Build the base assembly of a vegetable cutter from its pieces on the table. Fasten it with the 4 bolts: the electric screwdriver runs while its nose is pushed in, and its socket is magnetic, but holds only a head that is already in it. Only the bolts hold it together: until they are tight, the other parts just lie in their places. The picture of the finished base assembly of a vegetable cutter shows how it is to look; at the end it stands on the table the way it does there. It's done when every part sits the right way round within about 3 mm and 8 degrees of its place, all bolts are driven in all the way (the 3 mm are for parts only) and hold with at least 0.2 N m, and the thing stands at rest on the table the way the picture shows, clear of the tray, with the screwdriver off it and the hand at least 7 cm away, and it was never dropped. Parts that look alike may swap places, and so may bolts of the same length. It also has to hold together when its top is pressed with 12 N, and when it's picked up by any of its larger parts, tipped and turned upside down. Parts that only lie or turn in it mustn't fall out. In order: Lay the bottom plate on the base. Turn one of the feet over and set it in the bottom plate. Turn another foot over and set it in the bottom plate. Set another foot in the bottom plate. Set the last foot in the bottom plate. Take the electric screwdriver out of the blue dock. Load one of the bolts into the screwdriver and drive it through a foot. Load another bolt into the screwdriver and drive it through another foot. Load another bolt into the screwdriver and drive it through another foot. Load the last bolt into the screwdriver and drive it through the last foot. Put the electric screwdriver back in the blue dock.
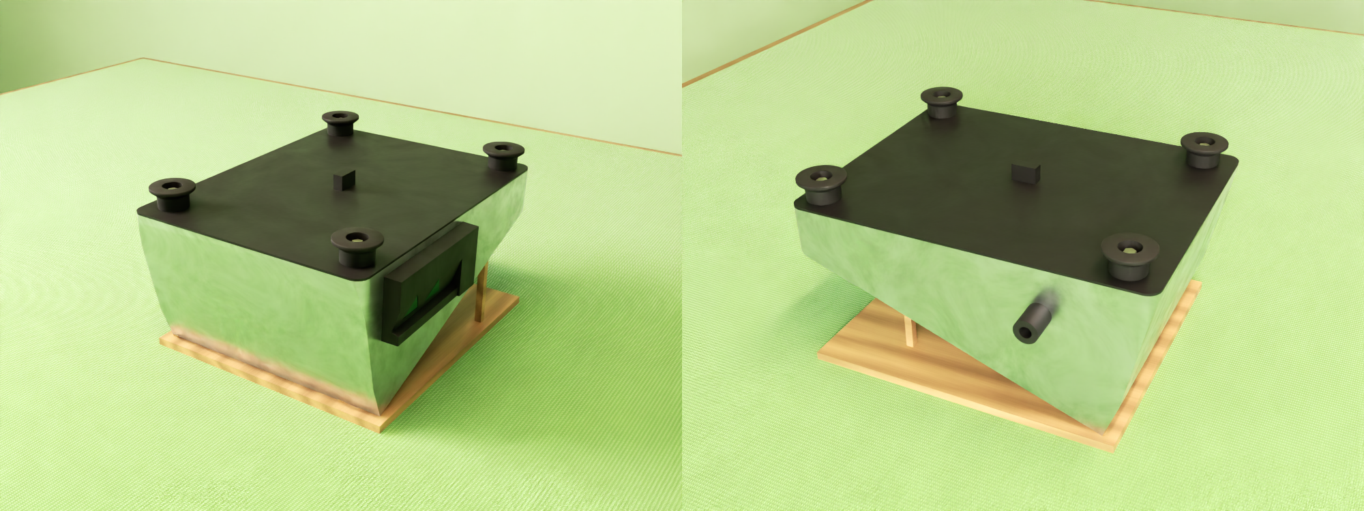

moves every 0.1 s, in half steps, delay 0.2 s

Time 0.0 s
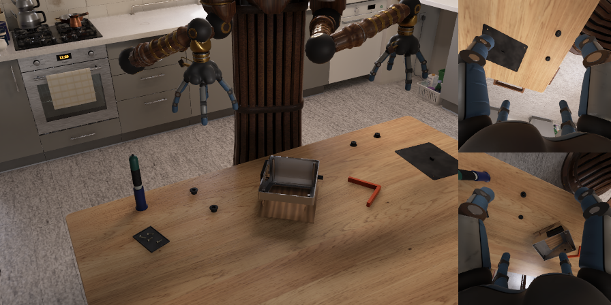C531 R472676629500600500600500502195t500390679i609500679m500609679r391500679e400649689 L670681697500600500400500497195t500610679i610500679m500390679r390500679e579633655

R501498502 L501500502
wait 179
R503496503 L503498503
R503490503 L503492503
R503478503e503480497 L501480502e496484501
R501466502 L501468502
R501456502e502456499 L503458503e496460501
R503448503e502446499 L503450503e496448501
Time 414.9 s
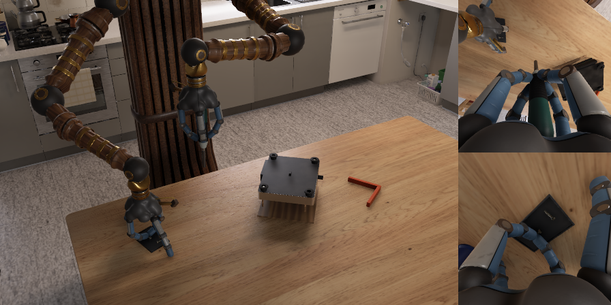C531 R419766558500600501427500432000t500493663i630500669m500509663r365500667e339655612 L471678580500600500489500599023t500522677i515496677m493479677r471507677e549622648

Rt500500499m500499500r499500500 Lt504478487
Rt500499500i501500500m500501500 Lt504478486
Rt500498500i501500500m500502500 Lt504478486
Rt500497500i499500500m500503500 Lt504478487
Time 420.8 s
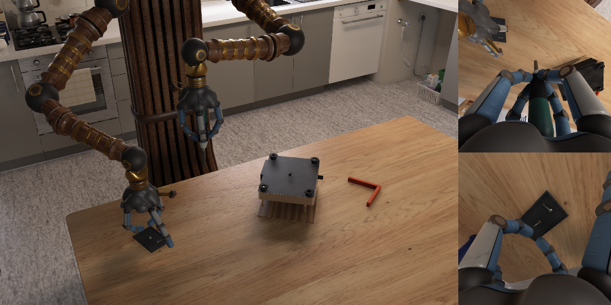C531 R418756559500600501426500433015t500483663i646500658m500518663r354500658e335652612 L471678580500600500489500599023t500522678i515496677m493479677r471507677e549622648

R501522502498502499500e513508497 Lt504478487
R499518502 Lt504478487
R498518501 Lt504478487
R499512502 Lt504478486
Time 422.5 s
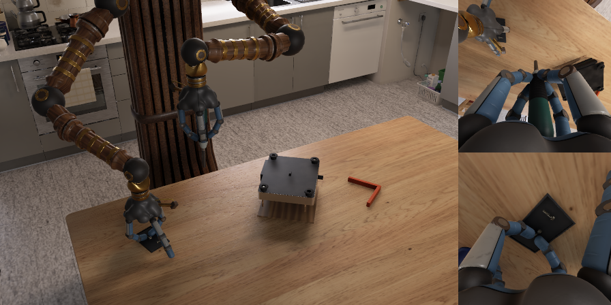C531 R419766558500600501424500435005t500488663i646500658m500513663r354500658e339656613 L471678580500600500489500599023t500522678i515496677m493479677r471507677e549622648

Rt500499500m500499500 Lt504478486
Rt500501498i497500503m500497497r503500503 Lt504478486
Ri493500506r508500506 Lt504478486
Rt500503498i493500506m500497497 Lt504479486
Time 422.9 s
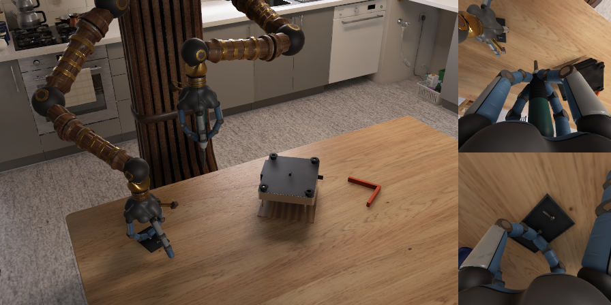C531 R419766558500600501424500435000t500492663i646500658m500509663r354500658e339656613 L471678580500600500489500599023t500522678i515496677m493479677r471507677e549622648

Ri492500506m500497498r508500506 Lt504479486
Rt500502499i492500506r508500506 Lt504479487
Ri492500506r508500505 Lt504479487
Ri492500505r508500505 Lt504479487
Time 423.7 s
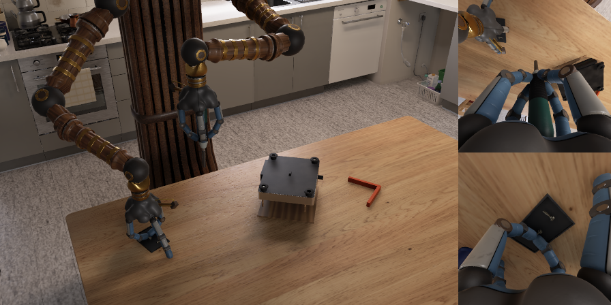C531 R419766558500600501424500435000t500492662i634500667m500509662r367500667e339656613 L471678580500600500489500599023t500522677i515496677m493479677r471507677e549622648

R501476502i496500502r502500501 Lt504479487
R502478501 Lt505479487
R500482500 Lt505479487
Ri501500500 Lt505479487m498537473
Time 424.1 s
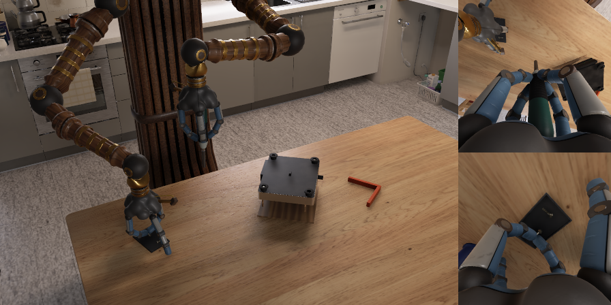C531 R419763558500600501424500435000t500492662i626500672m500509662r374500672e337655613 L471678580500600500489500599023t500522677i515496677m493479677r471507677e549622648

R501496502 Lt505479487
Rr499500500 Lt505479487
Lt505479487
Lt505479487
Lt505479487
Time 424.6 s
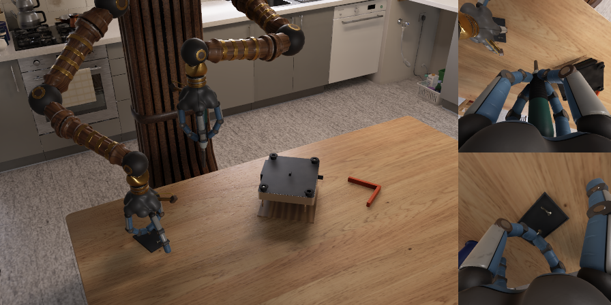C531 R419760558500600501424500435000t500492662i626500672m500509662r375500672e337654613 L471678580500600500489500599023t500522677i515496677m493479677r471507677e549622648

Lt505479487
Lt505479487
Lt505479487
Lt505479487
Lt505479487
Lt505479487
Lt505479487
Lt505479487
Lt505479487
Lt505479487
Lt505479487
Lt505479487
Lt505479487
Lt505479487
Lt505479487
Lt505479487
Lt505479487
Lt505479487
R501496502t500504497i502500498m500493495r498500499 L498498501499500498500t505479487
R505492503502496494500t500509493i502500499m500486489r499500499e499494496 L491508495493500496500t505479487
R509488505501492488500t500514488i498500501m500478481r502500501 L486514492489500495500t505479487
R513482506500488484500i494500503m500478480r504500502 L483516487487500494500t505479487
R517478507504484478500t500514488i493500504r507500503 L482512483487500494500t505479487
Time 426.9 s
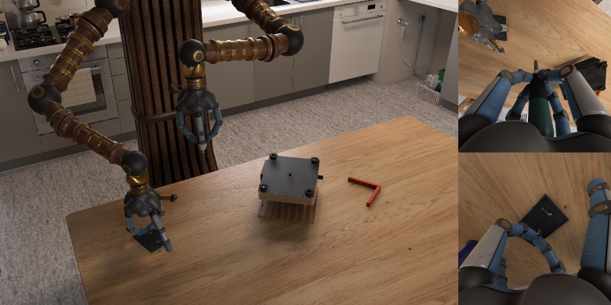C531 R420759558503600501426503433000t500492662i628500671m500508662r373500671e337654612 L469680579501600497489503599023t500522677i515496677m493479677r471507677e548622648

R519476505505482474500i493500503r507500503 L482508481487500494500t505479487
R522474504504480470500i494500503r507500503 L483506479487500494500t505479487
R524474504504478470500 L484506481489500495500t505479487
R522472502504478470500r503500502 L489504489493500496500t505479487
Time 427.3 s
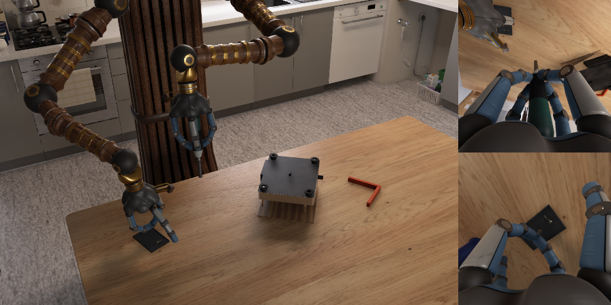C531 R423755559517599504434514426000t500493662i621500675m500508662r379500674e332654616 L466683574505599489489512599023t500522677i515496677m493479677r471507677e545622646

R523472500504480468500t500512490m500481483e500508508 L497500497t505479487
R523474500504480468500t500510492i502500499m500484487r499500500 L501496502498500499500t505479487
R522474502504480470500t500507494i505500498m500488490r496500498 L501496502t505479487
R522474504504480470500t500505496i508500496m500492493r492500496 Lt505479487
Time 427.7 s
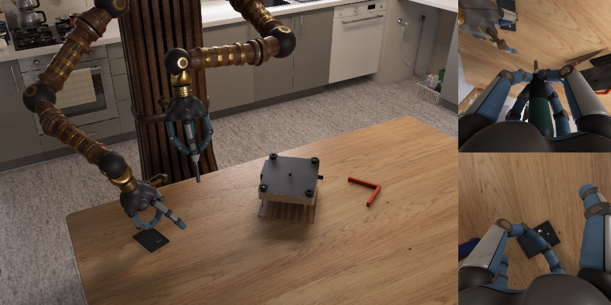C531 R429750559538592512453530417000t500493662i617500677m500508662r383500677e329656620 L463685571509598484490517598023t500522677i515496677m493479677r471507677e541622644

R522476502504480470500t500502498i510500495m500496496r490500494 Lt505479488
R522478502502480469500t500501499i511500494m500497498r488500493 Lt505479488
R524476502501482467500i510500493r489500494 Lt505479487
R524474504499484466500i508500494r491500495 Lt505479487
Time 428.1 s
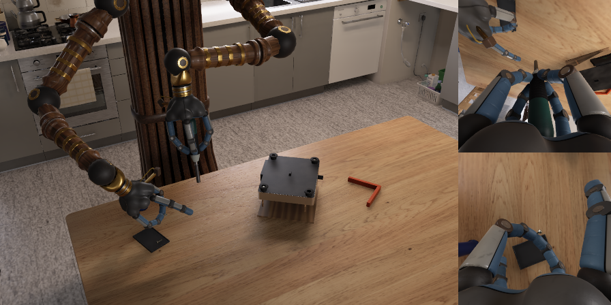C531 R436743559557579524478542412000t500493662i626500672m500508662r375500672e332660622 L464685570509598483490518598023t500522678i515496677m493479677r471507677e541622644

R523474506497486466500t500502499i506500496r495500496 Lt505479487
R523476506495488465500i505500497r497500497 Lt505479487
R525478507495490465500r498500498 Lt505479487
R526478505493492465500m500496497e530524504 Lt505479487
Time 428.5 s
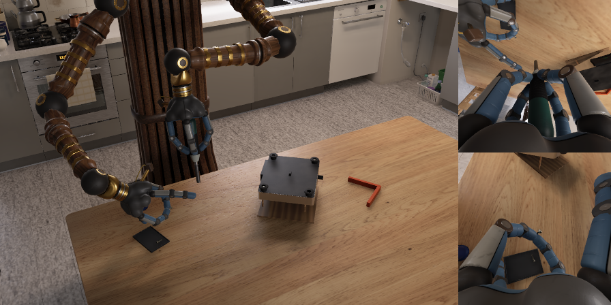C531 R441738560572562530500544410000t500493662i636500666m500508662r365500666e336666624 L464685570509598483490518598023t500522678i515496677m493479677r471507677e541622644

R525478507493492465500 Lt505479487
R525476507493490465500 Lt505479487
R528478505493490465500 Lt505479487
R528478503493492465500 Lt505479487
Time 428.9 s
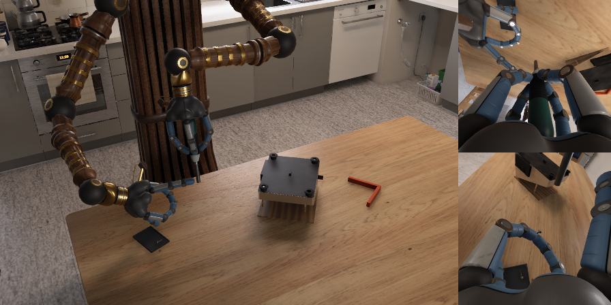C531 R447732561584543533518537409000t500493662i637500665m500508662r363500664e342672627 L464685570509598483490518598023t500522678i515496677m493479677r471507677e541622644

R528478505495492465500 Lt505479487
R529478508495492465500 Lt505479487
R529478508493492465500 Lt505479487
R528482510493492465500 Lt505479487m499537473
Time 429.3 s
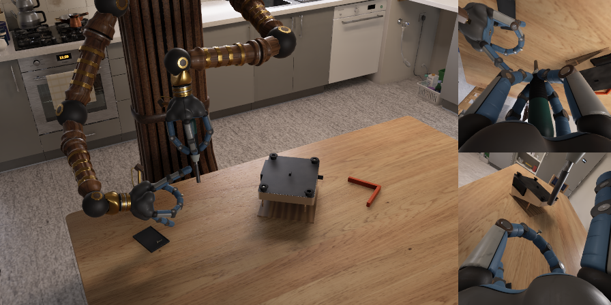C531 R453727561590521538532526409000t500493662i637500665m500508662r363500664e351676626 L464685570509598483490518598023t500522678i515496677m493479677r471507677e541622644

R530488512492496467500 Lt505479487
R529492514492498469500 Lt505479487
R525494515493500473500 Lt505479487
R520494512496500478500 Lt505479487
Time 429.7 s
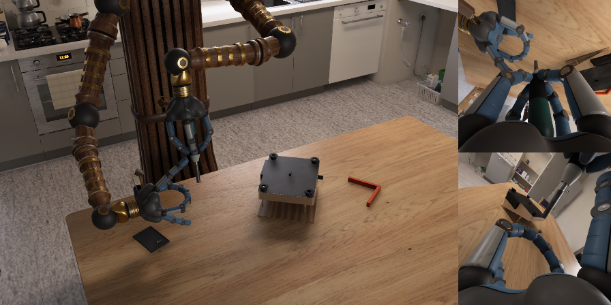C531 R459723563591499541541510409000t500493662i637500665m500508662r363500664e363677623 L464685570509598483490518598023t500522678i515496677m493479677r471507677e541622644

R512496509498500485500 Lt505479487
R509496506498500491500 Lt505479487
Lt505479487
Lt505479487
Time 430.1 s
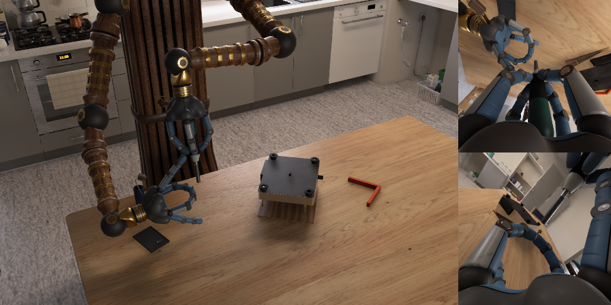C531 R463722564590487542542502409000t500493662i637500665m500508662r363500664e372678621 L464685571509598483490518598023t500522678i515496677m493479677r471507677e541622644

Lt505479487
Lt505479487
Lt505479487
Lt505479487
Lt505479487
Lt505479487
Lt505479487
Lt505479487
Lt505479487
Lt505479487
Lt505479487
Lt505479487
Lt505479487
Lt505479487
Lt505479487
Lt505479487
Lt505479487
Lt505479487
Lt505479487
Lt505479487
Lt505479487
Lt505479487
Lt505479487
Lt505479487
Lt505479487
Lt505479487
Lt505479487
Lt505479487
Lt505479487
Lt505479487
L499496502499504502500t505479487
L498496499501510502500t505479487
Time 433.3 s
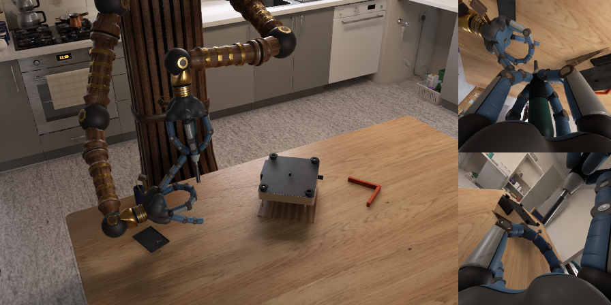C531 R463722564590486542542501409000t500493662i637500665m500508662r363500664e373678620 L464685570509598483490518598023t500522678i515496677m493479677r471507677e541622644

L499496498501510502500t505479487e499492498
L499496498501510502500t505479487
L498496499503510503500t505479487
L498498499503510503500t505479487
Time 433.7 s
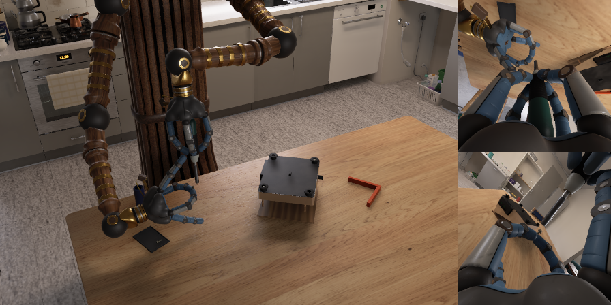C531 R463722564590486542542501409000t500493662i637500665m500508662r363500664e373678620 L463685570506598484495517598023t500522678i515496677m493479677r471507677e542622644

L498498499501510502500t505479487
L498496499501510502500t505479487
L499494498501510502500t505479487
L499494498501510502500t505479487
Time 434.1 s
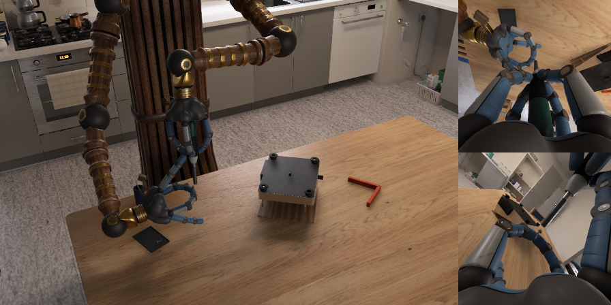C531 R463722564590486542542501409000t500493662i637500665m500508662r363500664e373678620 L462685569503599485502515599023t500522678i515496677m493479677r471507677e542622644

L498496499501510502500t505479487
L498496499501510502500t505479487
L499500502t505479487
L503504505500502500500t505479487
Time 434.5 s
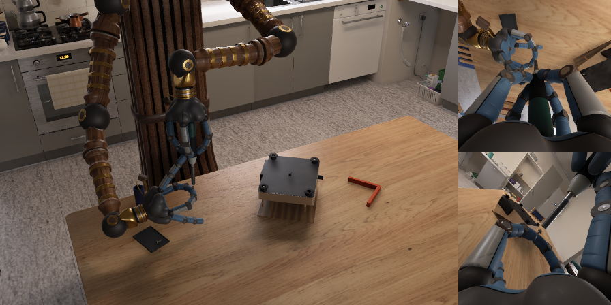C531 R463722564590486542542501409000t500493662i637500665m500508662r363500664e373678620 L462685568500599487510513599023t500522678i515496677m493479677r471507677e542621644

L503504505t505479487
L501500502501500498500t505479487
L501498502t505479487
L499498502t505479487
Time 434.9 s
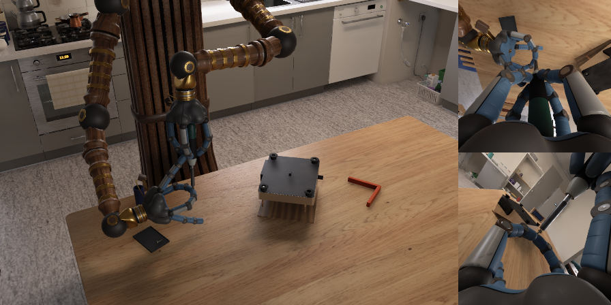C531 R463722564590486542542501409000t500493662i637500665m500508662r363500664e373678620 L462686567499599487513513598023t500522678i515496677m493479677r471507677e542622645

L501500502t505479487
L501498502502502501500t505479487
L504498501502510501500t505479487
L506498500502518501500t505479487e501492498
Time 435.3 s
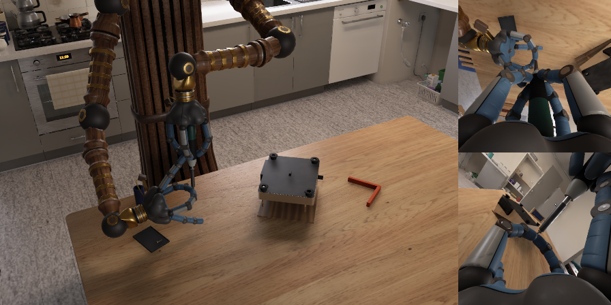C531 R463722564590486542542501409000t500493662i637500665m500508662r363500664e373678620 L461687567500599488513512598023t500522678i515496677m493479677r471507677e541622644

L506498500504520501500t505479487
L505498497503520503500t505479487
L504498499503520503500t505479487
L504498499502520501500t505479487
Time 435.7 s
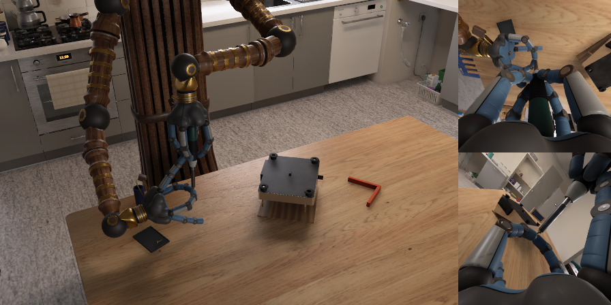C531 R463722564590486542542501409000t500493662i637500665m499508662r363500664e373678620 L462687567498599490524510597023t500522678i515496677m493479677r471507677e541621644

Rm501496497 L504500499502520501500t505479487
L504500499504520501500t505479487
L504500499503520503500t505479487
L504500499501520502500t505479487
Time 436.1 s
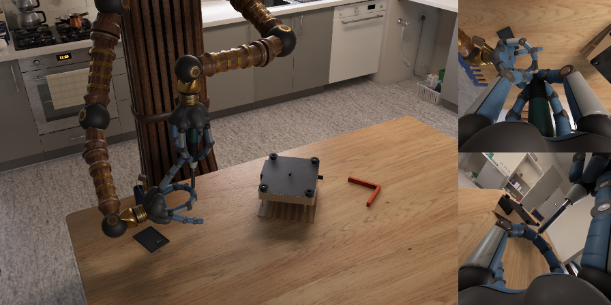C531 R463722564590486542542501409000t500493662i637500665m499508662r363500664e373678620 L463688566495600493538508592023t500522678i515496677m493479677r471507677e541621644

L504498499502520501500t505479487e493492494
L503498497502520501500t505479487
Rt500503498m502495496 L503498497501520502500t505479487
Ri499500501m502494495r501500501 L502498499501520502500t505479487
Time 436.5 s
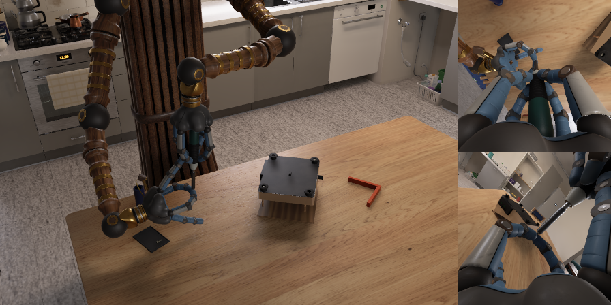C531 R463722564590486542542501409000t500493662i637500665m499508662r363500664e373678620 L463688565493600496551507586023t500522678i515496677m493479677r471507677e541620643

Rt500504497i498500501m502493495r502500502 L502500499501520502500t505479487
Rm502492494r503500502 L502500499501520502500t505479487
Rt500505496i498500501r503500502 L502500499501520502500t505479487
Ri497500502r503500502 L500498500t505479487
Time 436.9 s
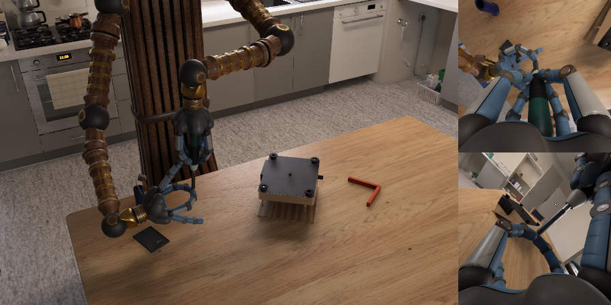C531 R463722564590486542542501409000t500493662i637500665m499508662r363500665e373678621 L464689564491600500565506576023t500522678i515496677m493479677r471507677e539620643

Rt500502498i498500501m502495497r501500501 L498498506498492499500t505479487e498496499
Ri501500500r499500499 L497498512494476498500t505479487
Ri503500498r497500498 L496498514494468498500t505479487
L497498512494466498500t505479487
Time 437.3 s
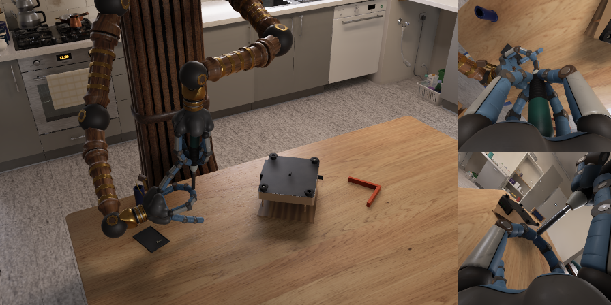C531 R463722564590486542542501409000t500493662i633500667m499508662r367500667e373678620 L464689563491600502569505572023t500522678i515496677m493479677r471507677e538619642

Rt500503498m501495496 L495496509494466498500t505479487
R501496504t500504497m501494495 L495498509494468498500t505479487e503504503
Ri499500501r501500501 L497498510494468498500t505479487
Rt500505497i498500501m501493495r502500501 L497496510494468498500t505479487
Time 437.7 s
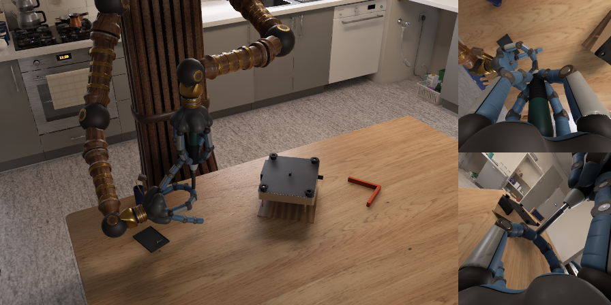C531 R463722564590486542542501409000t500492662i636500666m500508662r364500665e373678620 L463689565494600497552506585023t500522678i515496677m493479677r471507677e540621643

Rt500505496i497500502m501492494r503500502 L495496509494468498500t505479487
Rt500506496m501491493 L495496509494472498500t505479487
Rt500506495i498500502m500490492r502500502 L497496505496484499500t505479487
Rt500507495i497500502m500489492r503500502 L499496504t505479487
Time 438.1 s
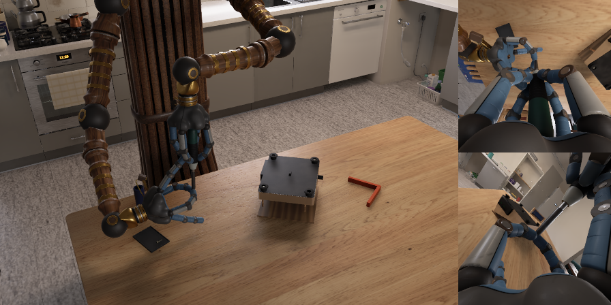C531 R463722564590486542542501409000t500493662i634500667m500508662r366500667e373678620 L462689566498600491526509596023t500522678i515496677m493479677r471507677e541622644

Rt500507494m500488491 Lt505479487
Ri497500502m500488490r501500501 Lt505479487
Rt500508493i496500502m500487489r502500501 Lt505479487
Ri495500503m500486489r503500502 Lt505479487
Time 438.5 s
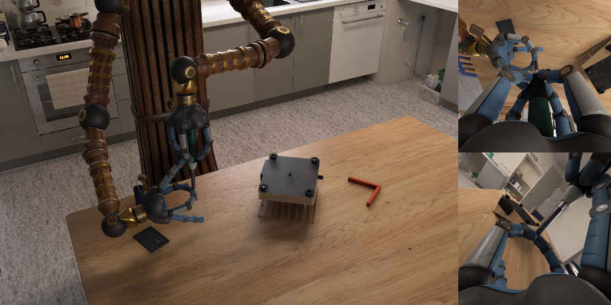C531 R463722564590486542542501409000t500493662i632500668m500508662r369500669e373678620 L462689567499599490519510598023t500522678i515496677m493479677r471507677e540622644

Rt500509493i493500504m500485488 Lt505479487
Rt500507494i492500505m500488490r506500503 Lt505479487
Rt500505496i492500505m500491493r506500504 Lt505479487
Rt500504497i492500505m500493495r507500504 Lt505479487
Rt500503498i492500505m500494496r506500503 Lt505479487
Rt500502498i492500505m500495497r502500501 Lt505479487
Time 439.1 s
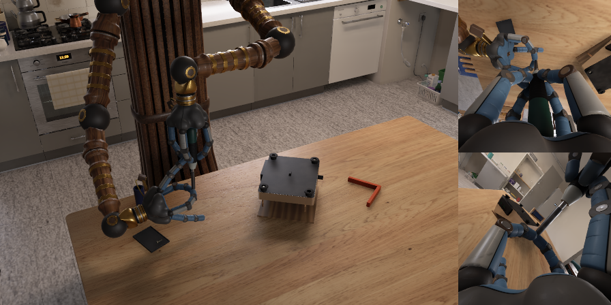C531 R463722564590485542542501409000t500493662i629500670m500508662r375500673e373678620 L462689567499599490520510598023t500522678i515496677m493479677r471507677e540622644

Ri494500503m501496497 Lt505479487
Ri497500502m501497497r497500498 Lt505479487
Rt500502499i499500500m501497498r495500497 Lt505479487
Rt500501499i501500499r493500496 Lt505479487
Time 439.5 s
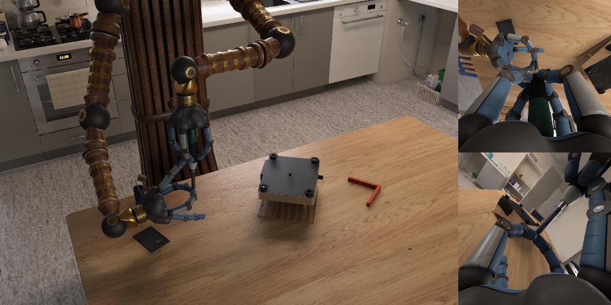C531 R463722564590485542542501409000t500492663i628500671m500508663r379500675e373678620 L462689567499599490520510598023t500522678i515496677m493479677r471507677e540622644

Ri502500499m500498498r492500495 Lt505479487
Ri503500498r493500496 Lt505479487
Ri503500498r495500496 L499490502t505479487
Ri504500497m500498499r496500497 L499480502t505479487
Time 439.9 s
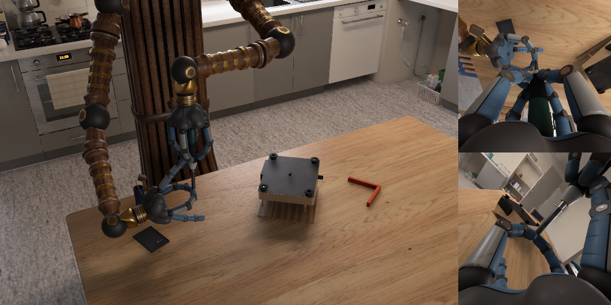C531 R463722564590485542542501409000t500492663i630500670m500508662r372500671e373678620 L462689567499599490520510598023t500522678i515496677m493479677r471507677e540622644

Rr497500498 L499476504t505479487e498484493
Ri502500499r497500498 L499476504t505479487
Ri502500499r498500499 L499478504500498500500t505479487
L501480504498496499500t505479487
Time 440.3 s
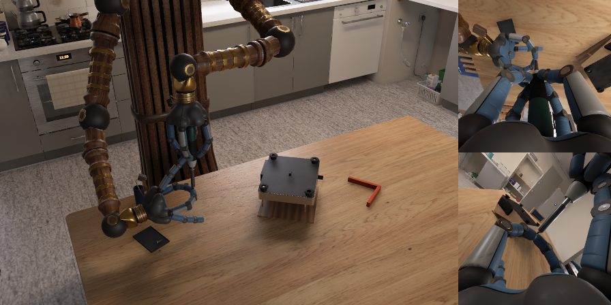C531 R463722564590486542542501409000t500492662i634500667m500509662r367500668e373678620 L462687566499599490520510598023t500522678i515496677m493479677r471507677e540621643

Rr499500499 L502488507498494499500t505479487
L504494507498490499500t505479487
L504496507496490499500t505479487
L502496509496490499500t505479487
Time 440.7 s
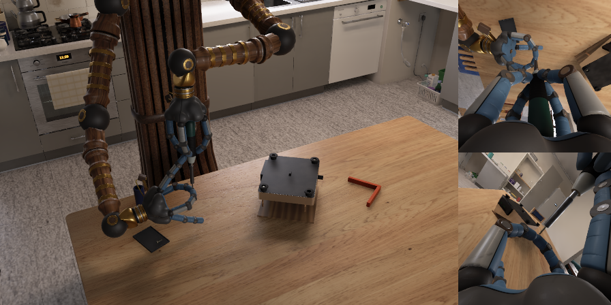C531 R463722564590486542542501409000t500493662i636500666m500507662r365500666e373678621 L461683567500599489517511598023t500522678i515496677m493479677r471507677e541619643

Rr499500500 L501496511496490499500t505479487
L502494509496490499500t505479487
L502494509499490498500t505479487
Ri500500499 L502496509499490498500t505479487
